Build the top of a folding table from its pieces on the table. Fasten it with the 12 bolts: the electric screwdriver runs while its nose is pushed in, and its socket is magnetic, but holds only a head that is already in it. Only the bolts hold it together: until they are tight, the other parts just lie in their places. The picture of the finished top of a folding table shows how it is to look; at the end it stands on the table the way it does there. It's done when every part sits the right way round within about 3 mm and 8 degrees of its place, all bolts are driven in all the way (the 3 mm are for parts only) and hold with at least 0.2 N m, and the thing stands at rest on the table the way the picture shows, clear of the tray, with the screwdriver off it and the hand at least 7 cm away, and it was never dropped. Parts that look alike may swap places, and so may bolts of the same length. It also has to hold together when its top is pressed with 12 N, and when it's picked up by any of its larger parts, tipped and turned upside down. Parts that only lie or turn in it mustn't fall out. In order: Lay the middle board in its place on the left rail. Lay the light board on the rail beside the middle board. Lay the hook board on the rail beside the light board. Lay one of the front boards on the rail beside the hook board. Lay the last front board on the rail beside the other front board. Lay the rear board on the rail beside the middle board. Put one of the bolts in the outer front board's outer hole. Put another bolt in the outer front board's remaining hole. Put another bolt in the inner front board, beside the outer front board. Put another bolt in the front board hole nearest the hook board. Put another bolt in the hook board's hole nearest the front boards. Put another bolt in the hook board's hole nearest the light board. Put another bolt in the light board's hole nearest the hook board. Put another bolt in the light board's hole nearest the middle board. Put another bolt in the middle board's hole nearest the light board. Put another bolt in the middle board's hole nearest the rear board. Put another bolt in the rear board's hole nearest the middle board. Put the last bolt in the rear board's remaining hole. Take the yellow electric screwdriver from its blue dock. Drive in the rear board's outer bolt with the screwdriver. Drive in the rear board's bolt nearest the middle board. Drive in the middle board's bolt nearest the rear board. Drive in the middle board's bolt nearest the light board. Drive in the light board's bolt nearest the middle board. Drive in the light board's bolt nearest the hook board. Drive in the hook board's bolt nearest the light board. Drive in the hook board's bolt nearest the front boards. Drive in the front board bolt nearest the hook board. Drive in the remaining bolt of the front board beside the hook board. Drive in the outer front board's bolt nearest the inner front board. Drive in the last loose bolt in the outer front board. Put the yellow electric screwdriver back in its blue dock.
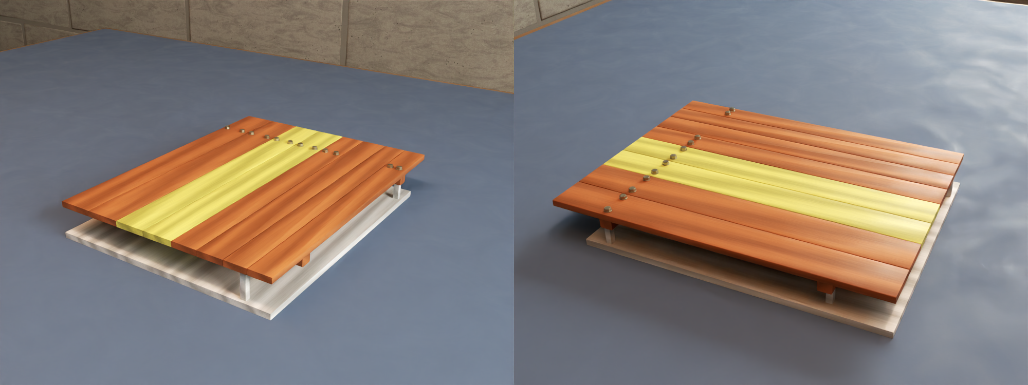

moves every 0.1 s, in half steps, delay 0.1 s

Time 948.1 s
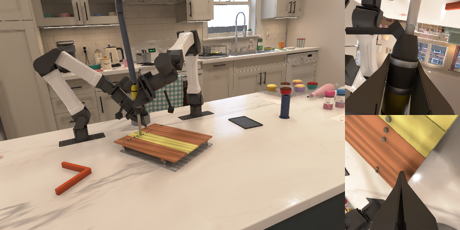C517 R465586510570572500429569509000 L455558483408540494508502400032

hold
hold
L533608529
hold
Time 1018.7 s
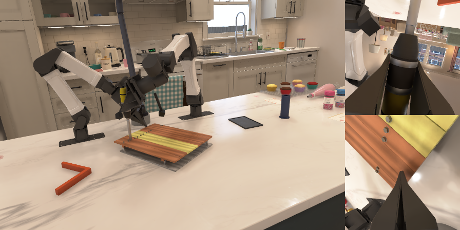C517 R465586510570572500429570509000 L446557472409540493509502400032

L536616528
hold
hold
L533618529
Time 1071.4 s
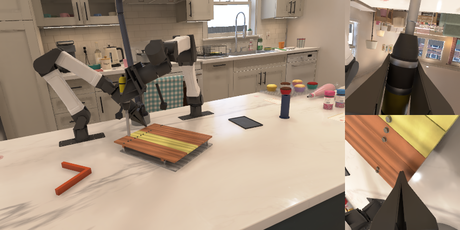C517 R466585509571571499430570509000 L452544455408537486514497401032

R497474492506504502500 L593446454486470503500
R498466484508510501500 L593450454487468501500
R493470465512522503500 L594454461488468502500
R487482447515532506507 L597452465488468502500
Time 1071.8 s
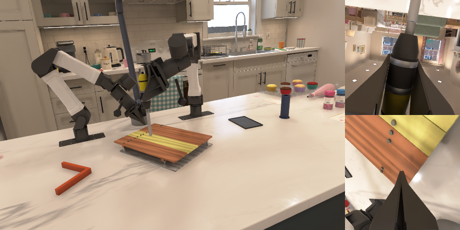C517 R465581506569572497429569513000 L472542446415540465537496407032

R481494431518544510500 L601454466487466501500
R476500423520550510500 L603454467485466500500
R470498420520554508500 L604454474485466500500
R464494424519556506505 L605452481485468500500
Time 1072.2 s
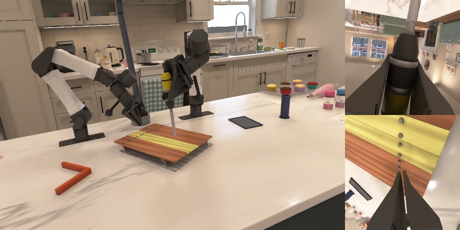C517 R461579494563577487433562540004 L492542439428543446558496419032

R458494428519556506500 L609448483485466500500
R455496431520556504500 L611446483485466500500
R454494433520558504500 L611446488483466499500
R454492440521556502505 L609448493483466499500
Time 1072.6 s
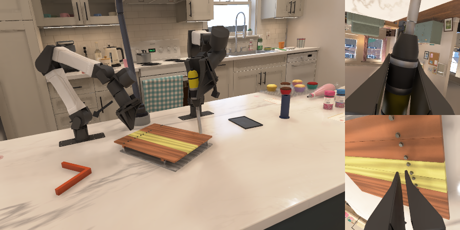C517 R453578479553581475452553570008 L515541437444544430577496436032

R451494447519556501500 L607448497484466498500
R444498448519558501500 L609446498484466498500
R442498456520556500500 L609444504484466498500
R441496460518556499504 L608442512482464497500
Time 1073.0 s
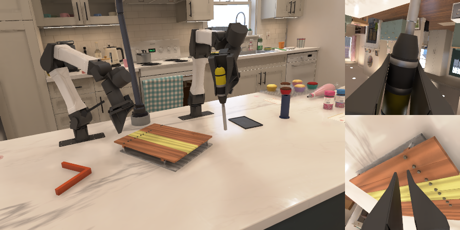C517 R443577467540586468484541590013 L537540438463545419590496457032

R440494468518558499500 L606440520483464495500
R440494473518558499500 L605440524483466495500
R438492476517558496500 L606438527481464494500
R438490478517558496505 L605440533481464494500
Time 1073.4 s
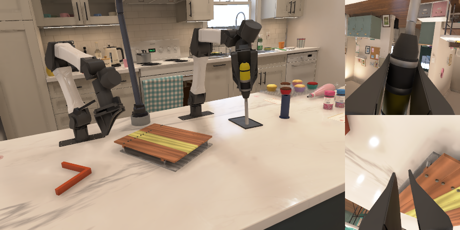C517 R431577460528589465521530593017 L558538443485546412598495481032

R437488480517558496500 L603442539483464495500
R440488484518558494500 L601442544483464493500
R444488490516556494500 L596444546482464490500
R446488495516558494504 L594444550480464490500
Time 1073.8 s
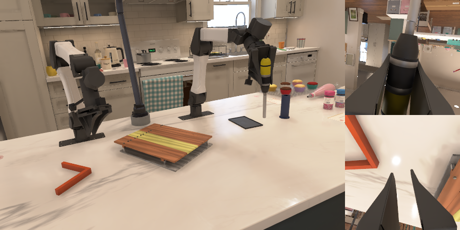C517 R418575456517593466556519580022 L579537452508545411600496507032

R447484497514558493500 L595442553480462490500
R448484500514558493504 L595440557482462490500
R449484503514558493500 L593438563480462490500
R451484503514556493500 L588438569481462488500
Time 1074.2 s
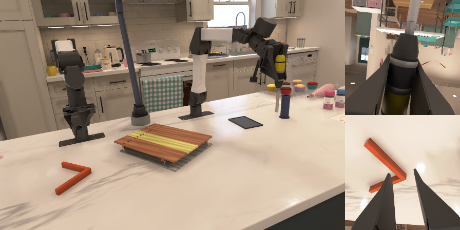C517 R407572455508595470584510554030 L597536464531544416594496533032

R455484505511552494500 L581438575482462486500
R463488506509542493500 L579438576482464486500
R474492506507532494500 L578438582482462486500
R485496505506520496500 L577440586482462486500
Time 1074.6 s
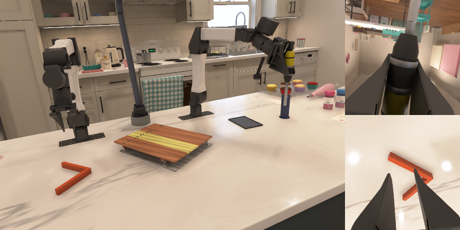C517 R398569456503597475597503522030 L612534480553542426582497557032

R494496504503510499500 L573440589483462484500
R497498501 L566438590484462482500
L562436591484460482500
L559436594484460480500
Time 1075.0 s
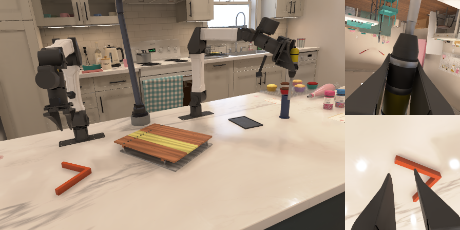C517 R396569456502597477599502514030 L625533499570540442564498576032

L553434596484462480500
L547434600484462480500
L538436596485464479500
L531442587488468478500
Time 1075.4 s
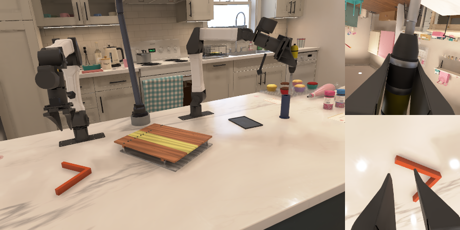C517 R396569456502597477599501514030 L634531519584538462541500591032

L524448568489474480500
L518454546491482481500
L512456522491490479500
L510454508
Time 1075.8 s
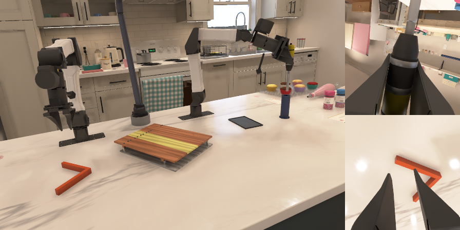C517 R396569456502597477599501514030 L638531533590536477524502597032

L509450499
hold
hold
L510442502
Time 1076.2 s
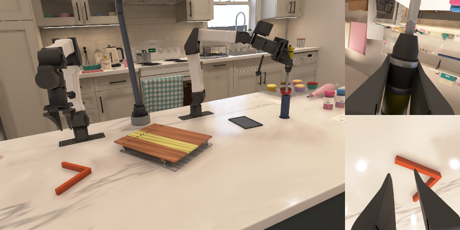C517 R396569456502597477599501514030 L638533534591535478523502597032

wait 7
L509442499
L508446497
L510452498493500480500
L509458499
L508464497491500481500
L511474500
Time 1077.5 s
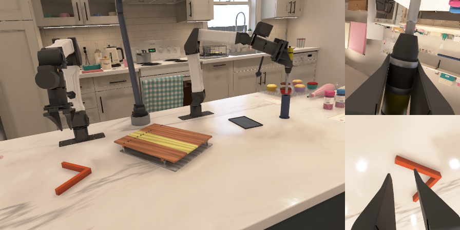C517 R396569456502597477599501514030 L638535534591535477523502597032

L512486496
L515500495494500482500
L515508495
L516512498494500482500
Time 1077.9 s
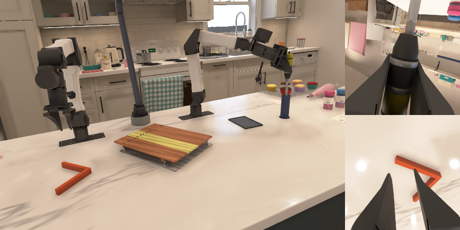C517 R396569456502597477599501514030 L638542534591536477523503597032

L516514498
L518512499
L518508499
L517500496
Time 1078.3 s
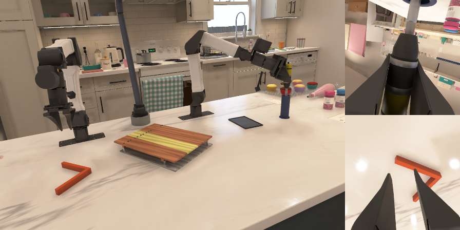C517 R396569456502597477599501514030 L638554535591536477523503597032

L515490495
L516480498494500482500
L514476497495500485500
L513480495496502488500
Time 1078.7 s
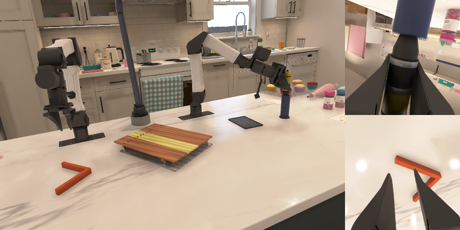C517 R396569456502597477599501514030 L637562535591536477523503597032

L510488498498500490500
L506494496499500493500
L504498500499500497500
L503500499
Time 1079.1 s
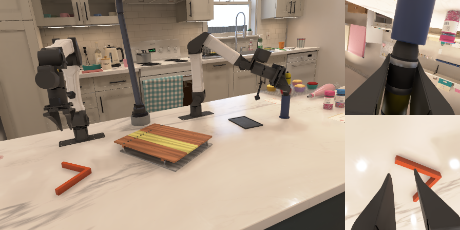C517 R396569456502597477599501514030 L638564535591536477523503597032

R500498500 L502504494500502500500
L503504499500500500500
hold
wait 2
L501502498500500500523
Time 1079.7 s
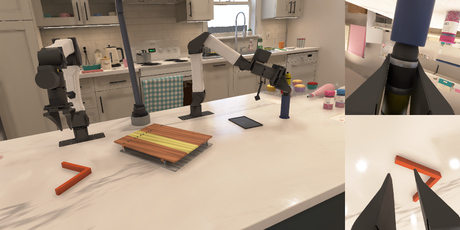C517 R396569456502597477599501514030 L638564535591536477523503597032

hold
hold
hold
hold
hold
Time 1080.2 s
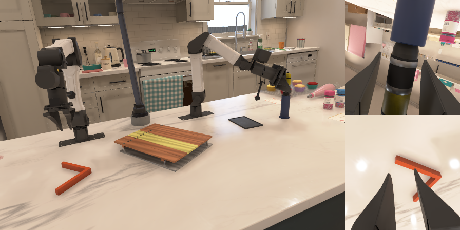C517 R396569456502597477599501514030 L638564535591536477523503597055

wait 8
L496500498
L488500502
L475496507
L464490509499500502500
L455484505501502503500
L445486503502502505500
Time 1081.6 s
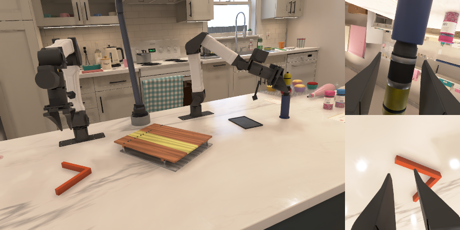C517 R396569456502597477599501514030 L634563536590536477523503597055

L437498491502506510500
L434514477506512518500
L428526464509518525500
L418536453514522534500
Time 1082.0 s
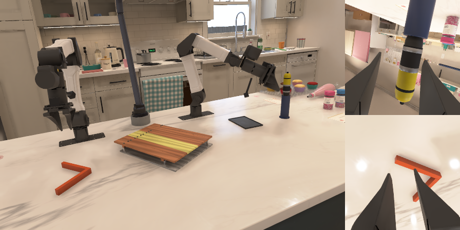C517 R396569456502597477599501514030 L623562534587542474528503596055

L411532448517524537500
L406528450518526536500
L401522461520526534500
L396518474522526535500
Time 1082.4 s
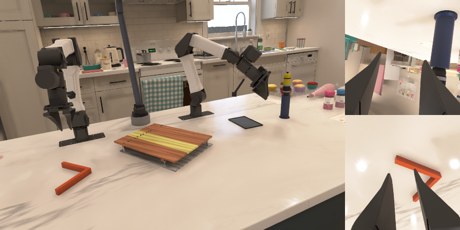C517 R396569456502597477599501514030 L605570524569565467543501590055

L390510484525528534500
L388506494526528532500
L386502504528528531500
L389494517529526529500
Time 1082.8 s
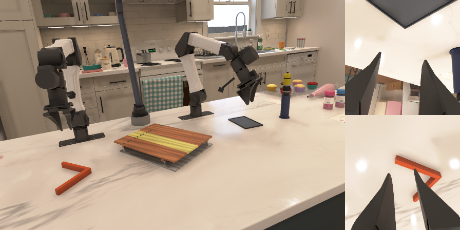C517 R396569456502597477599501514030 L583573520544584469559499581055

L397486524528526527500
L412480530527522524500
L429478529523518518500
L452482521517512511500
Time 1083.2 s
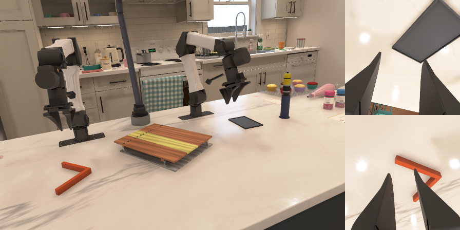C517 R396569456502597477599501514030 L563572525521596481573497569055

L473490513510508506500
hold
hold
L500498500
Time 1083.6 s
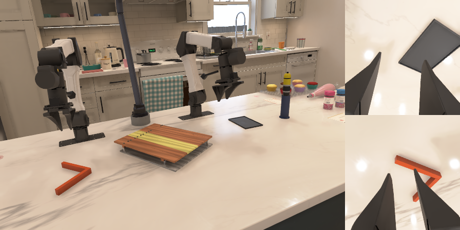C517 R396569456502597477599501514030 L556570528515598488577496564055

hold
hold
hold
hold
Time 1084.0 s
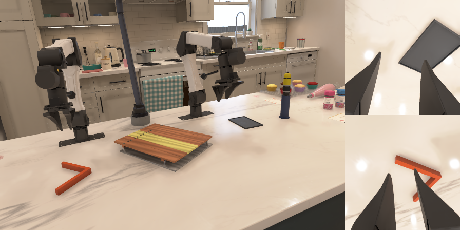C517 R396569456502597477599501514030 L556570528515598488577496564055

hold
hold
hold
hold
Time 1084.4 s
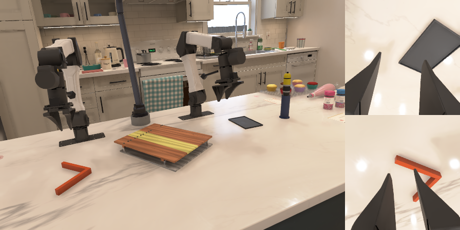C517 R396569456502597477599501514030 L556570528515598488577496564055

done
